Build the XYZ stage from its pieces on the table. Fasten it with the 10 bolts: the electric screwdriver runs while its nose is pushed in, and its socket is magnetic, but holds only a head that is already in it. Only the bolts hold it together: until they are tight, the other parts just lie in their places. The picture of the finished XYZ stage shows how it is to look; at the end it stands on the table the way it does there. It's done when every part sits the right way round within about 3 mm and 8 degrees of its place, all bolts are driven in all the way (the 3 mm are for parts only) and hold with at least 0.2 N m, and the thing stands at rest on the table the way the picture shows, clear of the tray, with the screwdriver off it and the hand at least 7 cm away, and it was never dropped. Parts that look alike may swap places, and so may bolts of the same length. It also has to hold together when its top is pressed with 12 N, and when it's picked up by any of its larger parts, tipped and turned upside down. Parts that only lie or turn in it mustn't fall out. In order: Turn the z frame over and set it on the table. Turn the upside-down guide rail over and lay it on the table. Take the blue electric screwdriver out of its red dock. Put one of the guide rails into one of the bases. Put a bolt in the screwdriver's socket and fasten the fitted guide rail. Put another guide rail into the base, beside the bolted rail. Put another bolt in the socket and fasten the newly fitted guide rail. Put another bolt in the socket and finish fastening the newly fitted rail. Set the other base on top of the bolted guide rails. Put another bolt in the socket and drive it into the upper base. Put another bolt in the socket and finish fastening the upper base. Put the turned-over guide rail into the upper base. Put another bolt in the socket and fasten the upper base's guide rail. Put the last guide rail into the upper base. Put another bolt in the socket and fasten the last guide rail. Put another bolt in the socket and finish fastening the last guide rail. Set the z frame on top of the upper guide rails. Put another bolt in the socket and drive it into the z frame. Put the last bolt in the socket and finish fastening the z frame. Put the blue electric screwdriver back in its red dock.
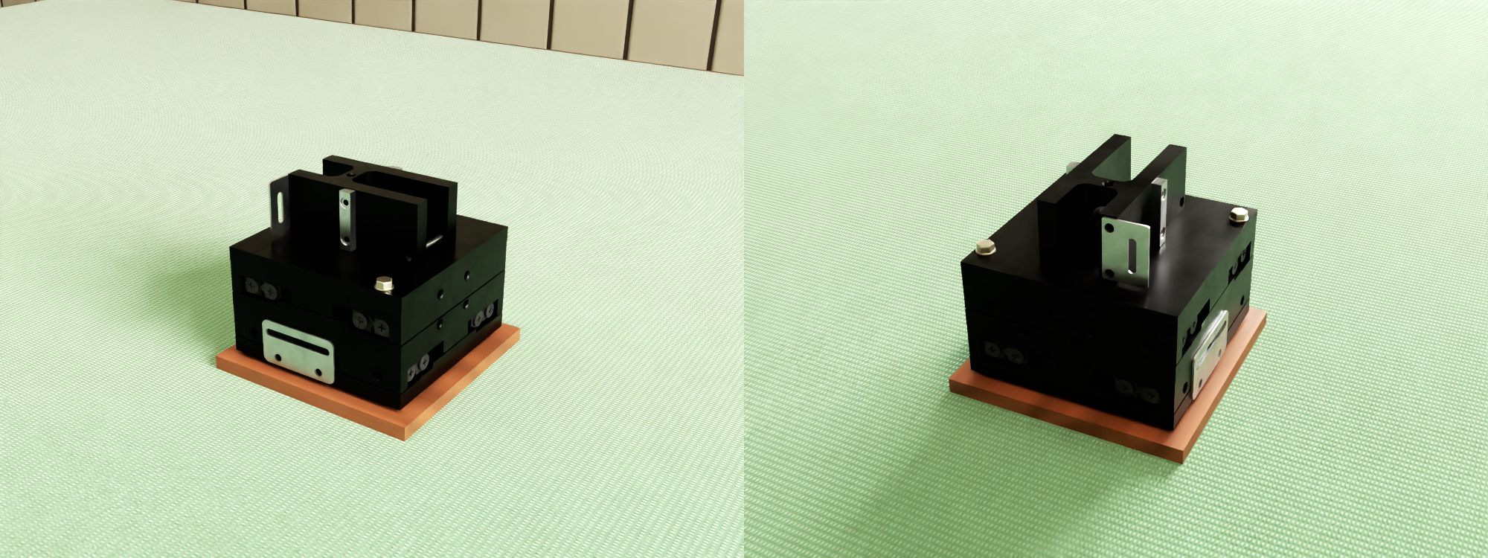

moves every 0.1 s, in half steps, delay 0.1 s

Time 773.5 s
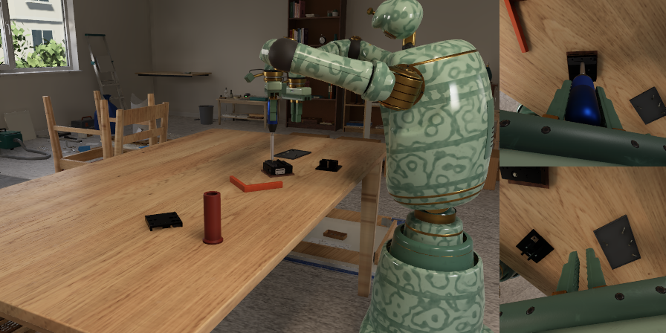C514 R543567685501600500438500578012e603499723 L518559641499600500494500600034e523503569

L501498497
L501500497
L504500499
L504500501
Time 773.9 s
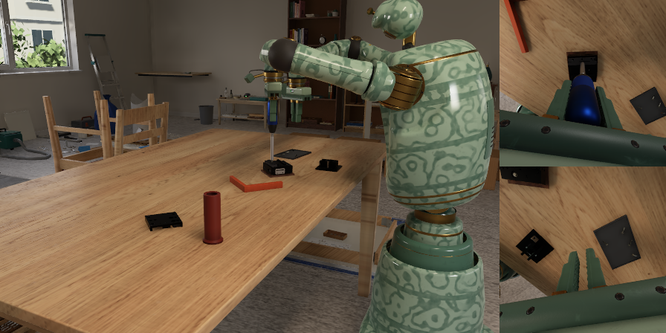C514 R543567685501600500438500578012e603499723 L518559640499600500494500600034e523503568

hold
hold
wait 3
L502502499
L502508499
